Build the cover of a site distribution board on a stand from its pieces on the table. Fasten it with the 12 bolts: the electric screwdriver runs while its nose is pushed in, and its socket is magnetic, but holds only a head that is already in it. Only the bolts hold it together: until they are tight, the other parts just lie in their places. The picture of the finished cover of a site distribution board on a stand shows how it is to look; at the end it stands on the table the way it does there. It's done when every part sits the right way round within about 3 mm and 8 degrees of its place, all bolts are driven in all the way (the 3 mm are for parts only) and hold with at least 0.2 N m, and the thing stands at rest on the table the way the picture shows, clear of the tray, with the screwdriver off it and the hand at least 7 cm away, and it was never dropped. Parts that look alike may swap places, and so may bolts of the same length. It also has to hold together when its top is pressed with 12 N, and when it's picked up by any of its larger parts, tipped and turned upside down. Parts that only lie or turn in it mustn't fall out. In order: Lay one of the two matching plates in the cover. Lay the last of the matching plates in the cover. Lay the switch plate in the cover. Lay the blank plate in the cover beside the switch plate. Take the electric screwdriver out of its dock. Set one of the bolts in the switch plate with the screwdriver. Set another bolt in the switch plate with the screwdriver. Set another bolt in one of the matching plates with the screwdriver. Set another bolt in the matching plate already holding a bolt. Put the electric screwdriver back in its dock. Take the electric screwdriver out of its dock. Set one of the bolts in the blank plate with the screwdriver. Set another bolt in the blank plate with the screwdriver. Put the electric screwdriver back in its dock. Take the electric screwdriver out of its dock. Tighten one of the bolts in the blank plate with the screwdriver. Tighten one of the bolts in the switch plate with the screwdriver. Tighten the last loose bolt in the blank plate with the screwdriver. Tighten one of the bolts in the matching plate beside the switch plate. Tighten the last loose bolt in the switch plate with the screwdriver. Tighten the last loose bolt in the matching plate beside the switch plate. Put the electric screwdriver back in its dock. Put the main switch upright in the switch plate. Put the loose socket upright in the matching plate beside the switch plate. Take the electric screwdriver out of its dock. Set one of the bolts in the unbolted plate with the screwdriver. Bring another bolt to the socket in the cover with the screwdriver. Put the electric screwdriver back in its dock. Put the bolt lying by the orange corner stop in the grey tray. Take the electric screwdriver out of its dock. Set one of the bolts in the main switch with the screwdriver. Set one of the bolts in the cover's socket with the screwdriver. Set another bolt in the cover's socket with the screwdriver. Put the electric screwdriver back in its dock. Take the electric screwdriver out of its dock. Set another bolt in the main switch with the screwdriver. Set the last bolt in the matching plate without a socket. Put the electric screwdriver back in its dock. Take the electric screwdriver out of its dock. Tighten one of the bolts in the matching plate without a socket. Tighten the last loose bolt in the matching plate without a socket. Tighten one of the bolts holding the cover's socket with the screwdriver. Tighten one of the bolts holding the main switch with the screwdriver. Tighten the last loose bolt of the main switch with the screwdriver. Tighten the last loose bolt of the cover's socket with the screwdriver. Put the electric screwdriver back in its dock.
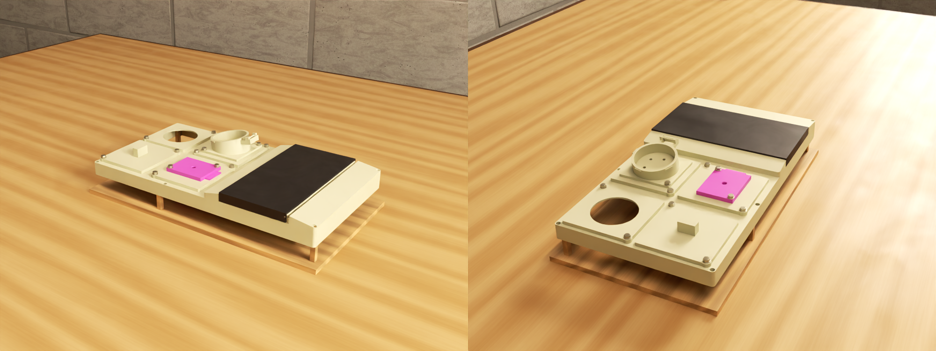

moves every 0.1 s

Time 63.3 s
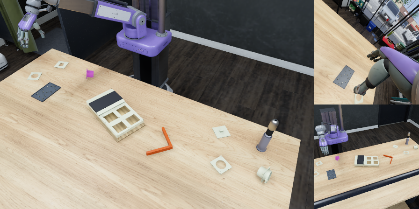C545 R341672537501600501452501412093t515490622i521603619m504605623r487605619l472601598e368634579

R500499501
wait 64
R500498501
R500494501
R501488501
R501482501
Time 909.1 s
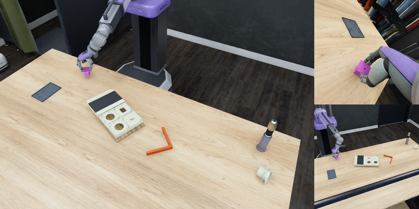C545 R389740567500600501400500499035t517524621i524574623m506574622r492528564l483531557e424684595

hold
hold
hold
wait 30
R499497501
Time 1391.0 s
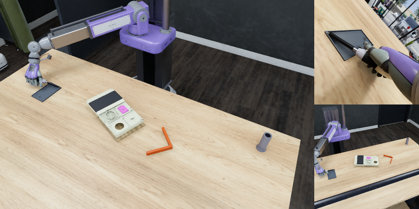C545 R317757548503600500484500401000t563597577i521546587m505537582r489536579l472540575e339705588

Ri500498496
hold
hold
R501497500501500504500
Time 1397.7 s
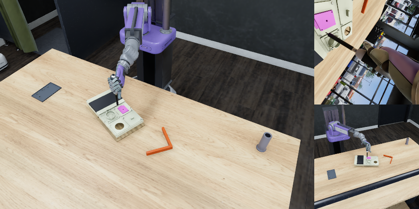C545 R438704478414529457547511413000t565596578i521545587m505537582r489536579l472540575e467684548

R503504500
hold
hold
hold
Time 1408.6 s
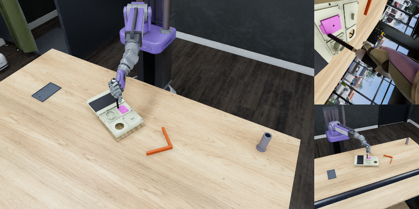C545 R437709478415530457548510413000t565596579i521545587m505537582r489535578l473540574e466688548

R489502505497500492500
R487503506496500489500
R487503505496500489500
hold
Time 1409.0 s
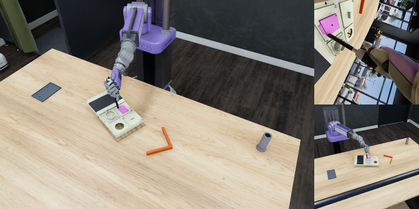C545 R433711479420540456548499412000t565596579i521545587m505537582r489535578l473540574e460688551

R497500502
hold
hold
R499500501499500499500
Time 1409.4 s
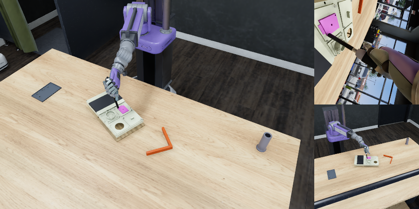C545 R432711480420541455548498412000t565596579i521545587m505537582r489535578l473540574e459688551

R493503503498500493500
R487505505496500488500
R484507506495500486500
R486507506495500486500
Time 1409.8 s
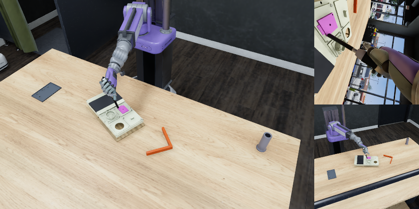C545 R428713481427549453547487413000t565596579i521545587m505537582r489535578l473540574e453689553

R491504504497500491500
hold
R500499501
R501497501
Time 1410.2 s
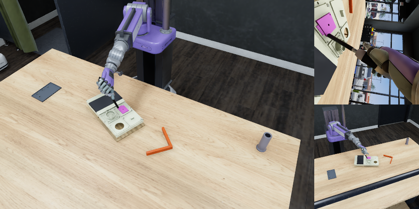C545 R426714482430554452546482413000t565596579i521545587m505537582r489535578l473540574e450690554

hold
hold
R500498502
hold
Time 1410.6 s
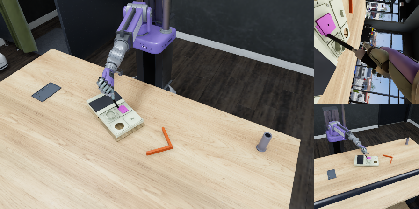C545 R426714482430553452546482413000t565595579i521545587m505537582r489535578l473540574e451690555

hold
hold
hold
hold
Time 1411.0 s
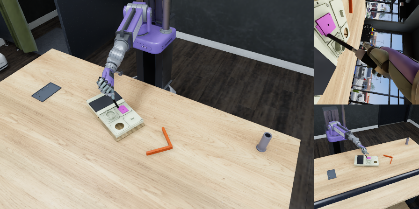C545 R426714482430553452546482413000t565595579i521545587m505537582r489535578l473540574e451690555

hold
hold
hold
hold
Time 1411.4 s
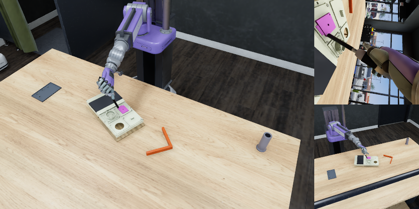C545 R426714482430553452546482413000t565595579i521545587m505537582r489535578l473540574e451690555

hold
hold
hold
hold
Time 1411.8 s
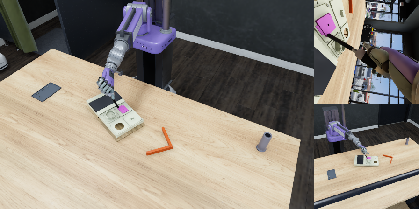C545 R426714482430553452546482413000t565595579i521545587m505537582r489535578l473540574e451690555

hold
hold
hold
hold
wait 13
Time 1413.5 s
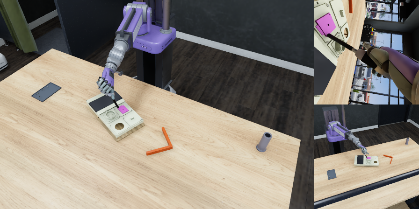C545 R426714482430553452546482413000t565595579i521545587m505537582r489535578l473540574e451690555

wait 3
R499497501
R498495502
R499491502501500501500
R500488501501500503500
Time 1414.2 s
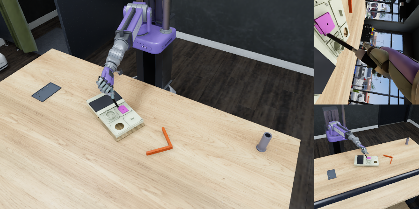C545 R426713482430553452546482413000t565595579i521545587m505537582r489535578l473540574e450688555

R503485500502500506500
R505485499504500509500
R509484498505500513500
R511483497505500515500
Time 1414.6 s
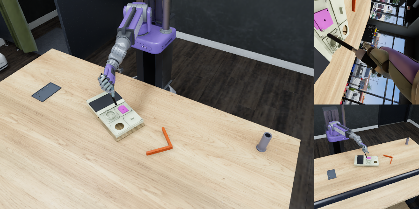C545 R428707481423545454548493413000t565595579i521545587m505537582r489535578l473540574e455684553

R507485498506502514500
R499487497506504512500
R487490498506507509500
R475493499506510505500
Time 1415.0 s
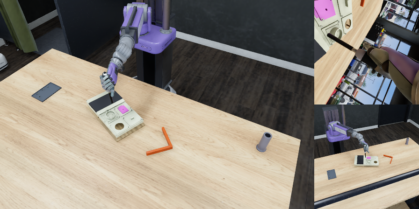C545 R427701480414534462543510410000t565595579i521545587m505537582r489535578l473540574e459680548

R464496500505513501500
R457498502505515499500
R453499505505516498500
R454500507504517498500
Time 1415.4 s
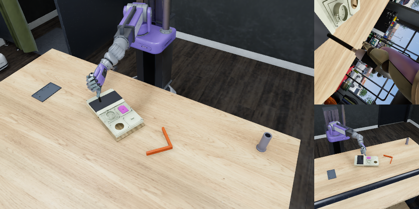C545 R410701481408536484524517404000t565595579i521545587m505537582r489535578l473540574e451677540

R454500509503518498500
R454501511503518498500
R455501513502517498500
R456501514502517499500
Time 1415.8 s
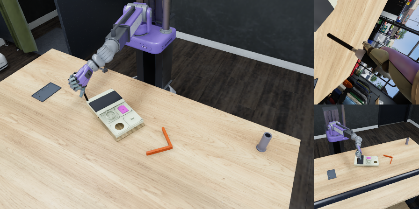C545 R390702486408538509499521402000t565595579i521545587m505537582r489535578l473540574e440676533

R457501515502518499500
R457500516501518499500
R458500517501518500500
R459501517501518500500
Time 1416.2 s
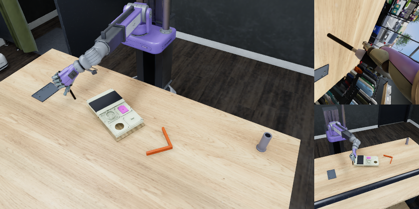C545 R372703493414538533474523406000t565595579i521545587m505537582r489535578l473540574e428676527

R461502518501518500500
R462502521501519501500
R462503522500519501500
R464503522500518501500
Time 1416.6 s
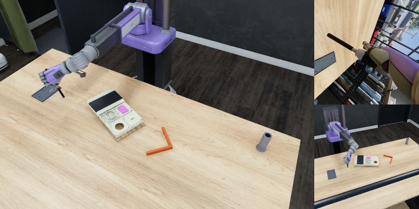C545 R356704501425536556450524417000t565595579i521545587m505537582r489535578l473540574e415678521

R465503523500518502500
R467504523500518503500
R468505523499518503500
R468506523499517503500
